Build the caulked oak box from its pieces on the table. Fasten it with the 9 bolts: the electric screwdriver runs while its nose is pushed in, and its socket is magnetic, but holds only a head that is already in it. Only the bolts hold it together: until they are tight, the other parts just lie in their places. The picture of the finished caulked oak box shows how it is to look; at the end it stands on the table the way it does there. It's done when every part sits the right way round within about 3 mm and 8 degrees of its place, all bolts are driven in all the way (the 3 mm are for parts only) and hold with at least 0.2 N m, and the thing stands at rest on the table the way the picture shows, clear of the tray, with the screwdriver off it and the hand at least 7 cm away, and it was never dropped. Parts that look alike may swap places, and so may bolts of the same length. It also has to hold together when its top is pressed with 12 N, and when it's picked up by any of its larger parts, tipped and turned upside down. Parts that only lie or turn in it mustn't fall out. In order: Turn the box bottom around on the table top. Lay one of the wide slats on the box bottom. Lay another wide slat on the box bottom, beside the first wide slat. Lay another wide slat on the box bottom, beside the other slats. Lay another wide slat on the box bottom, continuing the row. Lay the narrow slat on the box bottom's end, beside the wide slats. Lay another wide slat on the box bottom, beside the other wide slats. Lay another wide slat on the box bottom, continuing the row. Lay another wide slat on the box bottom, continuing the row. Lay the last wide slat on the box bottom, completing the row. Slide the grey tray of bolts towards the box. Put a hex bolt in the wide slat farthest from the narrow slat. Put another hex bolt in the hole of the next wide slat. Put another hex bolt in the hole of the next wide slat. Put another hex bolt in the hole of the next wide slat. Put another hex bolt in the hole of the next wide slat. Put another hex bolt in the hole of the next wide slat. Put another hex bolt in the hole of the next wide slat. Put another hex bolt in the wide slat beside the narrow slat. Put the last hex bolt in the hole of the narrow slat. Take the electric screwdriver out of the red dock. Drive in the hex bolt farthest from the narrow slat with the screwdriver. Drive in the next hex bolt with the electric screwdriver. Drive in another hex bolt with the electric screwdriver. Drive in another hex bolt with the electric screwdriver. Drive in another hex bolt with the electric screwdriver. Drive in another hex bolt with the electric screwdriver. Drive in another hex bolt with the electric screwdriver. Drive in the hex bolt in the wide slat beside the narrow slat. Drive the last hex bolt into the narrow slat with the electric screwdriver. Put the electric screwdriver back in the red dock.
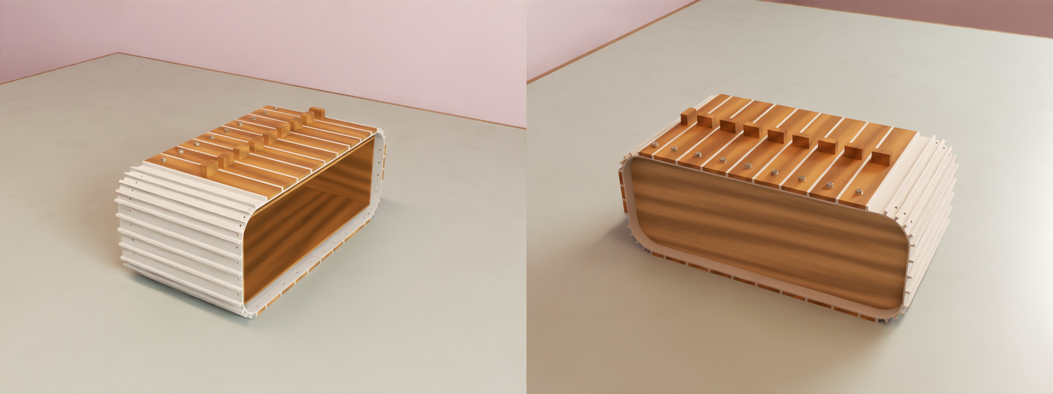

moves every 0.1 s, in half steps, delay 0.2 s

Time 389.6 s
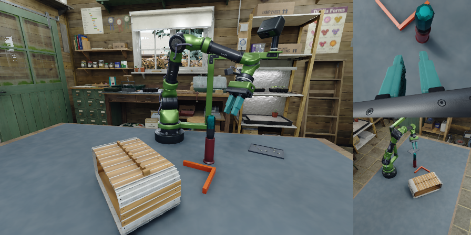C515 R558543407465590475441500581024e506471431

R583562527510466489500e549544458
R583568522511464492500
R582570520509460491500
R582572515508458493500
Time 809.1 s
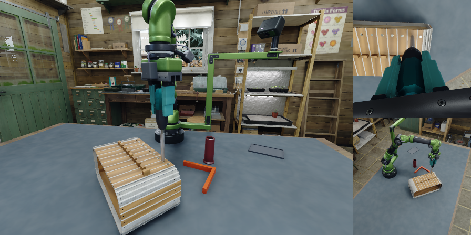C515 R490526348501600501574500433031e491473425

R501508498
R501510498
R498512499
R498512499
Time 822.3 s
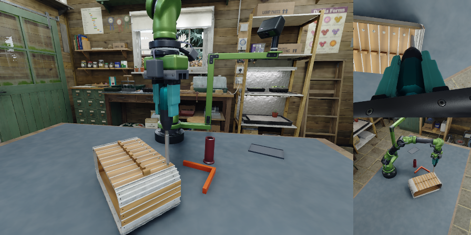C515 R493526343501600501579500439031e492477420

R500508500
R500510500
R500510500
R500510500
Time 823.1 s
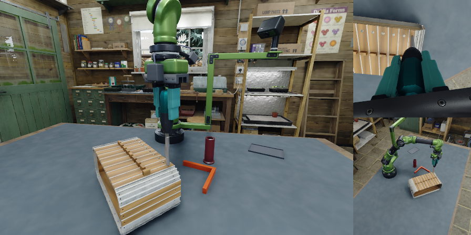C515 R493527343501600501579500439031e492476420

R500510500
R500512500
hold
R501512498
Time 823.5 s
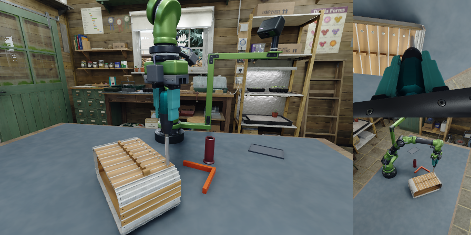C515 R493528343501600501579500439031e492476420

hold
hold
R500512500
hold
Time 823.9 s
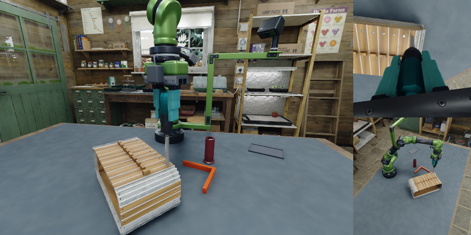C515 R493528343501600501579500439031e492476420

hold
hold
R500514500
hold
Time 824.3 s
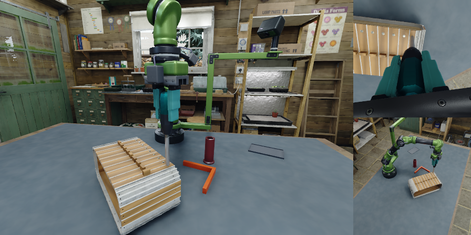C515 R493528343501600501579500439031e492476420

hold
R501512498
hold
hold
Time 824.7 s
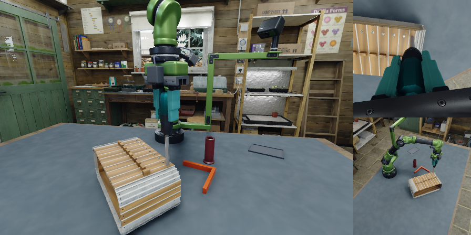C515 R493528343501600501579500439031e492476420

R500512500
hold
R500514500
hold
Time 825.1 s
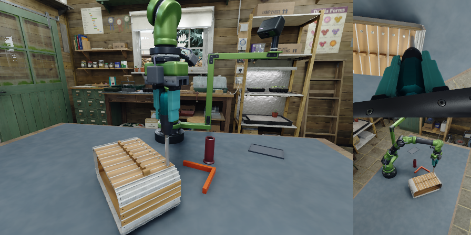C515 R493528343501600501579500439031e492476420

hold
hold
hold
hold
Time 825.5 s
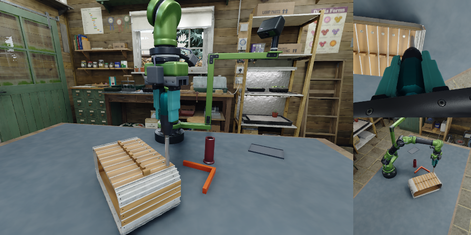C515 R493529343501600501579500439031e492476421

hold
hold
hold
R501514498
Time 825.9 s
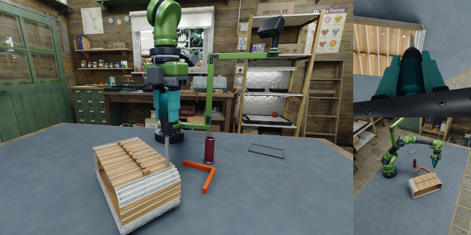C515 R493529343501600501579500439031e492476421

hold
hold
R500514500
hold
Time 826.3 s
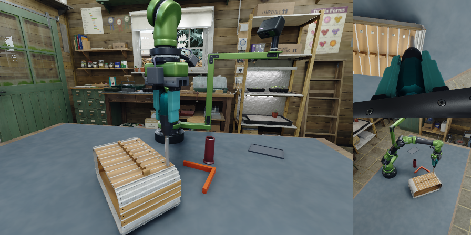C515 R493529343501600501579500439031e492476420

hold
hold
hold
R500514500
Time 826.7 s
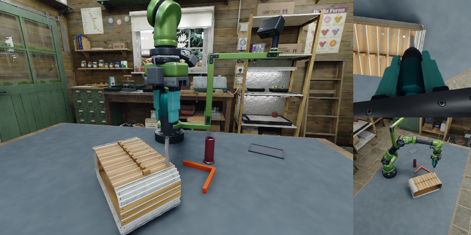C515 R493529343501600501579500439031e492476420

hold
hold
R501514498500502500500
hold
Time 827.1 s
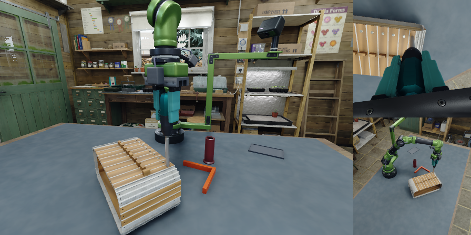C515 R493529343501600501580500440031e492476421

hold
R498514499
hold
Re509500500
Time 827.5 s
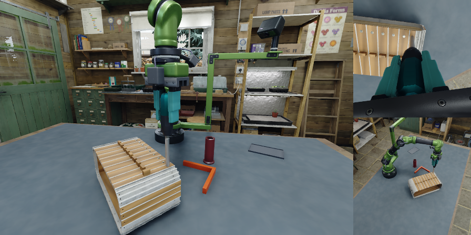C515 R493529343501600501580500439031e492476421

R500512500
R502484501500492500500
R501450503500482500500
R503452508500484500500
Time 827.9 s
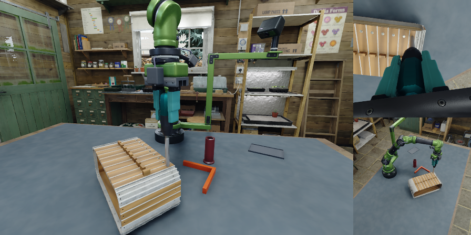C515 R493528343501600501580500440031e493476421

R506472510500490500500
R515488523500488500500
R524494541500484500500
R536498561500480500500
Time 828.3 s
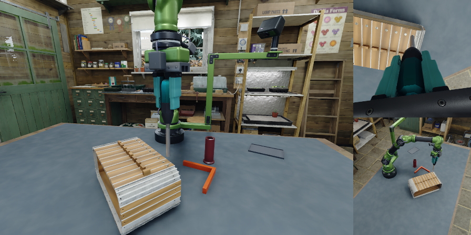C515 R494521345501600501586500449031e493474423

R548500574502476501500
R555500577502476501500
R557502577501478498500
R557506578501480498500
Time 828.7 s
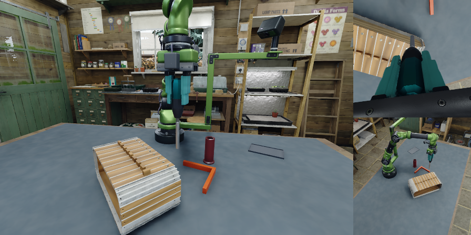C515 R503521360500600501593500464031e495466438

R559506582500482500500
R559506582500482500500
R557504581502480501500
R556504576503478499500
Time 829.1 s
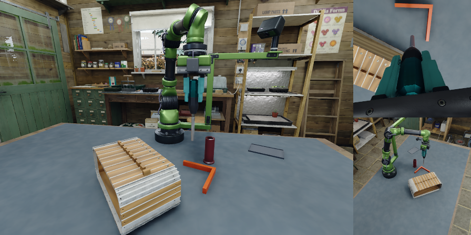C515 R516522378500600501598500479031e494462454

R554506570501476498500
R548512565500476500500
R540518559500478500500
R526522545503482499500
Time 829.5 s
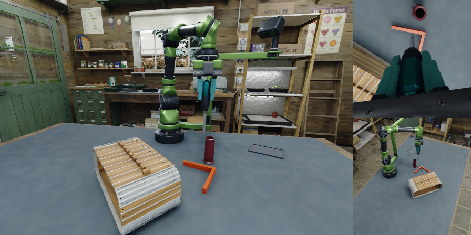C515 R528524394500600501600500496031e493461463

R516524526502486501500
R510524512500492500500
R504524505
R500524500
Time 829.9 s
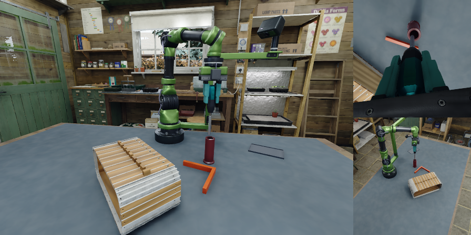C515 R534530403500600502600500509031e492460466

R499524497
R499528497
R500534500
R500538500
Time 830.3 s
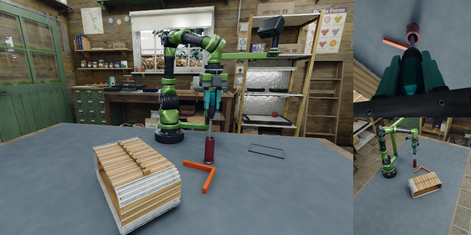C515 R534536402500600502600500509031e493461465

R501542498
R499544497
R500544500
R499538502
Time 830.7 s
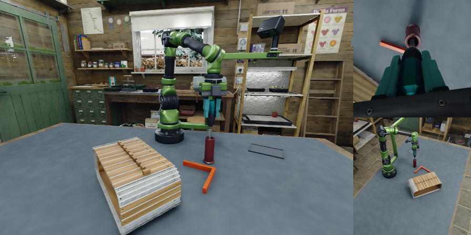C515 R534545402500600502600500509031e494461462

R497534501500498500500
R498526499
R501520498
R501514498
